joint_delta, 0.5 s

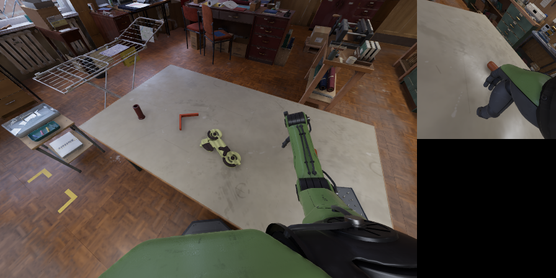R joints 24 32 75 -101 85, 492 -482 825, 1 14 -99, -16 -98 -14, 53, tips 15 13 124, 24 81 125, 6 81 125, -10 40 66. Torso joints 712. Base. Head -5 54. Camera 123 -7 1458, 59 -5 -81, -9 -100 0

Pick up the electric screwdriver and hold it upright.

R486585426523560499t500500500i500500500m500500500r500500500
